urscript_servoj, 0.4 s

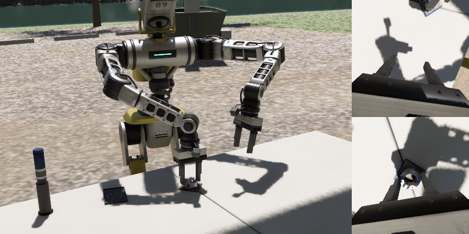R joints 78 6 -112 66 -92 65 54, 476 -15 790, 0 -1 -100, 15 -99 1, 52. L joints 91 46 -111 94 -84 60 -35, 471 194 885, 4 -20 -98, -99 -17 0, 72. Torso joints 442. Base. Camera 1839 -477 1435, -92 28 -27, 30 95 -3
servoj([1.3578, 0.1040, -1.9498, 1.1496, -1.6100, 1.1300, 0.9434]) # right
rq_move(134) # right
servoj([1.5800, 0.8057, -1.9358, 1.6463, -1.4646, 1.0387, -0.6089]) # left
rq_move(88) # left
set_torso([0.442])
set_base([0.000, 0.000, 0.0000])

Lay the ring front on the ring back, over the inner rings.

servoj([1.3554, 0.1052, -1.9523, 1.1509, -1.6126, 1.1274, 0.9453]) # right
rq_move(102) # right
set_base([0.000, 0.000, -0.0003])
